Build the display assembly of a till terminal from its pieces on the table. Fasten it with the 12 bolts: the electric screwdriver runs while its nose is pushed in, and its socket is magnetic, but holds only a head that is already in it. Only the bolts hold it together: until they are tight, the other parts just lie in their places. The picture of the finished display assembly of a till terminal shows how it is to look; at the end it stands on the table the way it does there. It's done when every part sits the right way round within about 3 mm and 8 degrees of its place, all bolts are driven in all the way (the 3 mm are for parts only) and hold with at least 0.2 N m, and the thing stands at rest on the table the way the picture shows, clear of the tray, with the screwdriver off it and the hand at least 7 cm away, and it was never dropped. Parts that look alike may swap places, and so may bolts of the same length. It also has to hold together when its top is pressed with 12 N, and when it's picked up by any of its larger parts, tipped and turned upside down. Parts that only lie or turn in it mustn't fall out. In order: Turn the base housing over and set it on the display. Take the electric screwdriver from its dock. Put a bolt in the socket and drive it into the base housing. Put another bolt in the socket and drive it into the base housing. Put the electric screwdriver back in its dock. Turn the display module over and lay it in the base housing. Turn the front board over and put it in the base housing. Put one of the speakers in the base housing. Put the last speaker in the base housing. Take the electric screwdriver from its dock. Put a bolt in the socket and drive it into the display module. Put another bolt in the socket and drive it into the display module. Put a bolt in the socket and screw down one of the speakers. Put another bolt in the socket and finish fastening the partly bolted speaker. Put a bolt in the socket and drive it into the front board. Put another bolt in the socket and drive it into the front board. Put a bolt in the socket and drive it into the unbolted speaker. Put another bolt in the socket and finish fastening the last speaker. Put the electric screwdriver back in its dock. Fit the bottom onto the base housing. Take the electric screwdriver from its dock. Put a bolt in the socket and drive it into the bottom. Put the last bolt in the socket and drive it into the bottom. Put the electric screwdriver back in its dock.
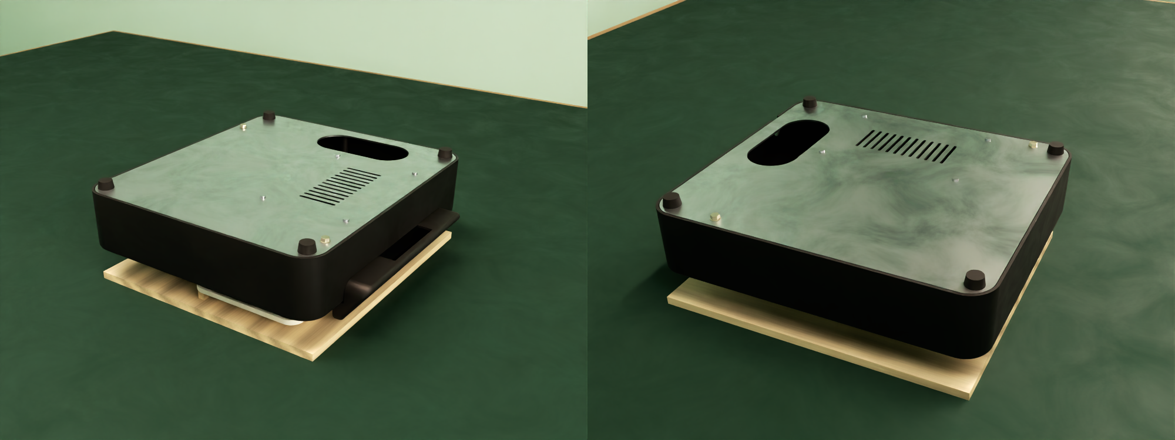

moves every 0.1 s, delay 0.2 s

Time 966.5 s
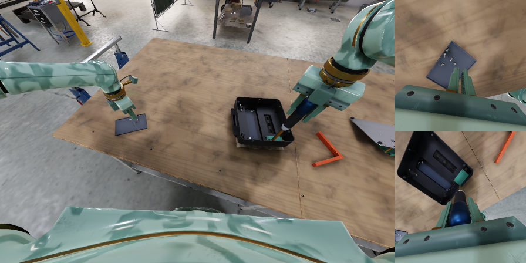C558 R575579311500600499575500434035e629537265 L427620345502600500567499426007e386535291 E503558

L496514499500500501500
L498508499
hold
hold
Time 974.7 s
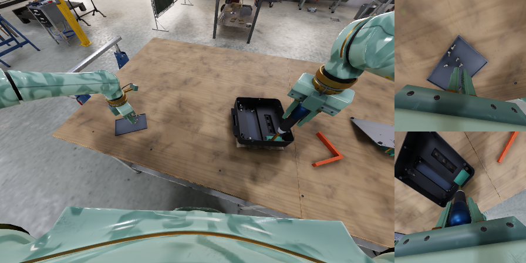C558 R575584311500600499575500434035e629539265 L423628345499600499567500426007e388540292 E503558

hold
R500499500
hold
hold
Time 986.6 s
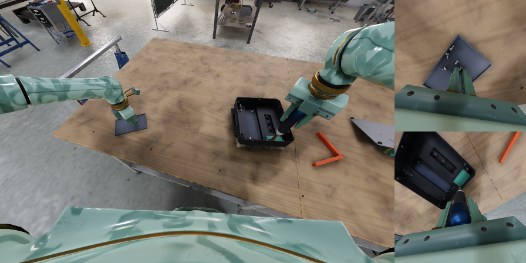C558 R575587312500600500575500434035e629541265 L423634345499600499567500426002e389543292 E503558

hold
hold
R501505500
hold
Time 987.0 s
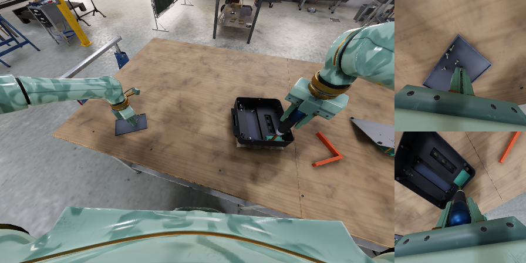C558 R575587312500600500575500434035e629541265 L423634345499600499567500426003e389543292 E503558

hold
R500505499
hold
hold
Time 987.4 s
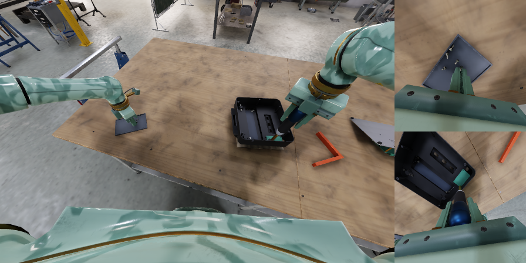C558 R575587312500600499575500434035e630541265 L423634345499600499567500426003e389543293 E503558

hold
hold
hold
hold
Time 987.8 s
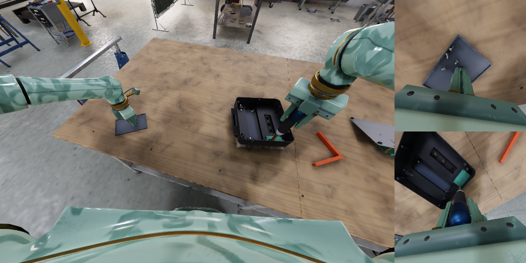C558 R575587312500600500575500434035e630541265 L423634345499600499567500426003e389543293 E503558

hold
hold
L500500500500500500495
hold
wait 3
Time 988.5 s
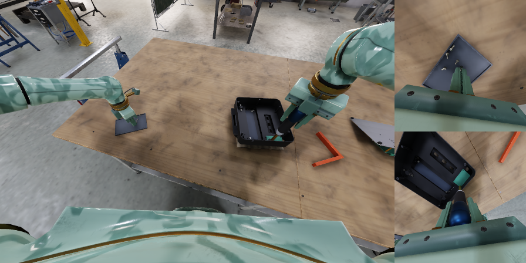C558 R575587312500600500575500434035e629541265 L423634345499600499567500426002e389543292 E503558

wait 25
L500499501
L500496501
L501491501
L503483500
L507476500501500498500
L517474498503501495500
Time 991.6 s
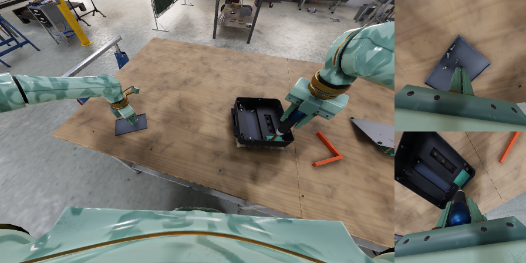C558 R575587312500600500575500434035e630541265 L423631345499600499567500426002e389542292 E503558

L529476496504502492500
L543483494506503489500e497494497
L552489494508503487500
L556492494509503485500
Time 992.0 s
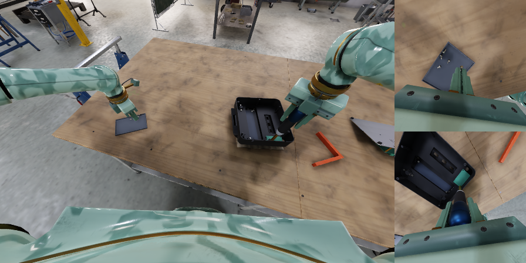C558 R575587312500600500575500434035e630541265 L433621344508600505566498425002e386538290 E503558

L556493495509504484500
L555492497509504484500e504507504
L555492497509503484500
L555493495509503484500
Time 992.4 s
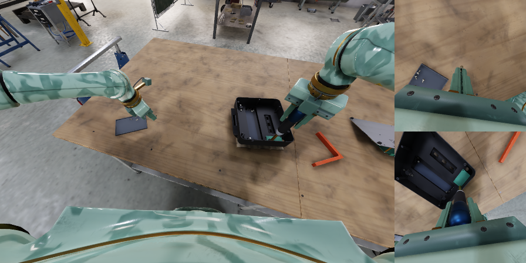C558 R575587312500600500575500434035e630541265 L456618341529594516561495421002e386540290 E503558

L555494494509503484500
L555494493510503485500
L555493494511503485500
L554492494511503485500
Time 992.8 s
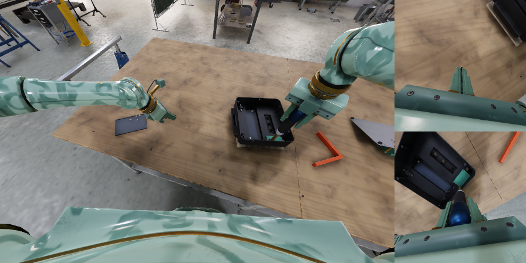C558 R575587312500600500575500434035e630541265 L479614339550583526556492418002e390544293 E503558

L554492494511502485500
L556491493511502485500
L557490492511502485500
L557490494511502485500
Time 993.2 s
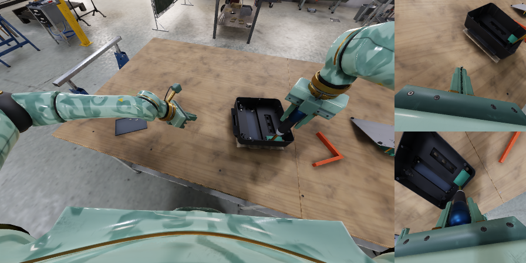C558 R575587312500600500575500434035e629541265 L502611336566566535551494414002e397555296 E503558

L556490495511502485500
L555490494511501485500
L553491494511501486500
L548497496509501488500
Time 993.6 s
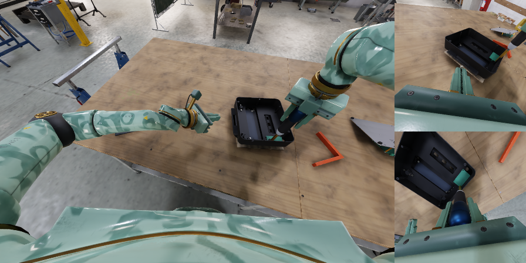C558 R575587312500600500575500434035e629541265 L526606334580545541547497412002e409572296 E503558

L540505499507501491500e537534482
L528512501505500494500
L517516501
L508514501
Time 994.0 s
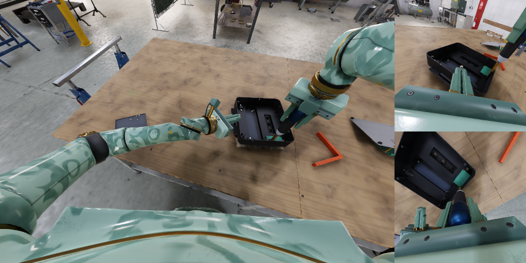C558 R575587312500600500575500434035e629541265 L544606332586527543545500411002e425587291 E503558

L503509501
hold
L500502500
hold
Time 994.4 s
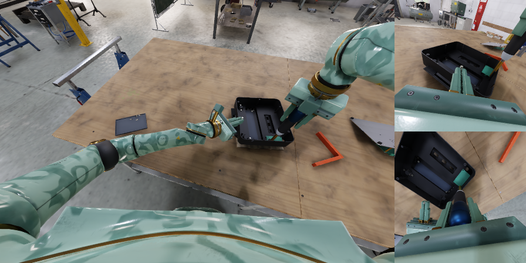C558 R575587312500600500575500434035e629541265 L547611333586525544546500411002e431592287 E503558

hold
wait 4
L500501500
L500504500
L501506500
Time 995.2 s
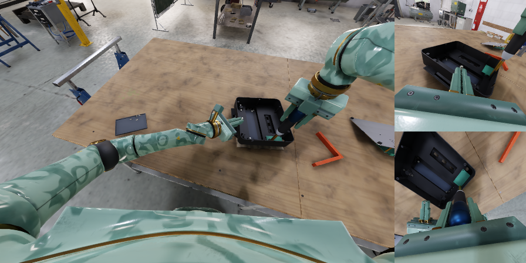C558 R575587312500600500575500434035e629541265 L547611333586525544546500411002e431592287 E503558

L501505500
L500504500
hold
hold
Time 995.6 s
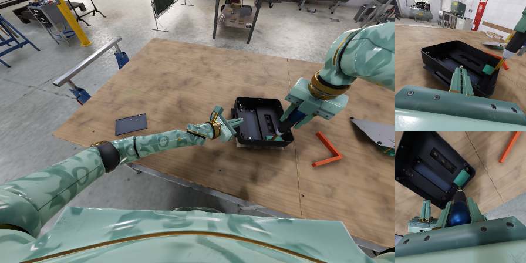C558 R575587312500600500575500434035e629541265 L548612333586524544545501411002e431593286 E503558

hold
hold
L500504500
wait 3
Le498491510
hold
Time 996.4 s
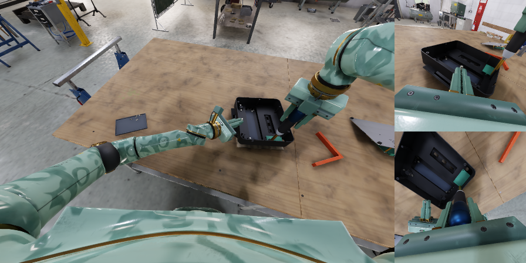C558 R575587312500600500575500434035e630541265 L548612333586524544545501411002e432594286 E503558

hold
hold
hold
hold
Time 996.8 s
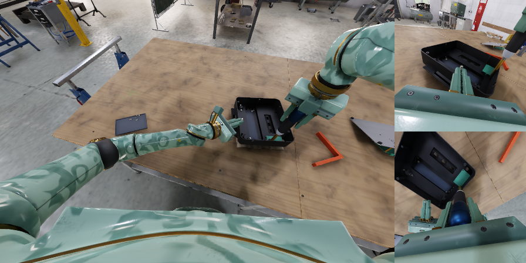C558 R575587312500600500575500434035e630541265 L548612333586524544546501411002e431591288 E503558

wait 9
R501504500
R501502500
R500499500
R500495500
R500492500
R500482500 L499503500
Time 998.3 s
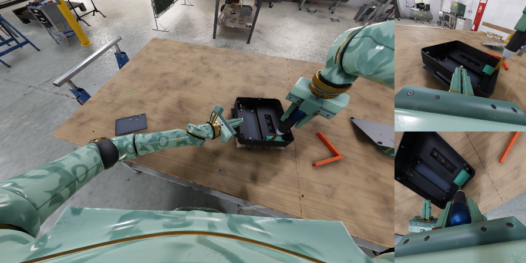C558 R575587312500600500575500434035e629541265 L548612333586524544545501411002e431591288 E503558

R499473500 L498501500
R492470503 L495496498
R481470506 L490490496
R468475510 L483487494500499500500
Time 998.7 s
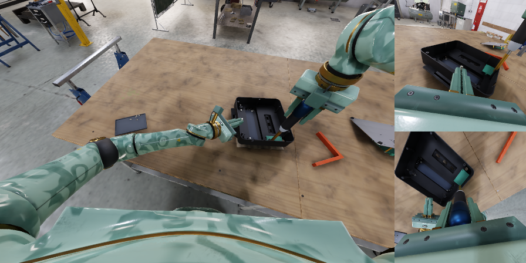C558 R575580312500600499575500434035e629537265 L547612333586525544545500411002e430591288 E503558

R459482512 L475491493500498499500
R454487514 L469501491500497499500
R451487516 L465511490501496500500
R449487517 L471514495501496500500
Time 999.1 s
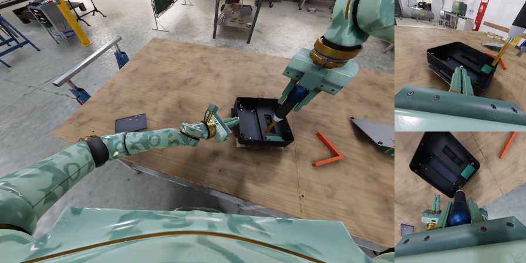C558 R563570315500600499575499434035e621531276 L540608330585525546547500412002e423589288 E503558

R447488518 L482513500500497499500
R452492517 L495509504
R459498515 L502505505500499500500
R470504510 L504501503
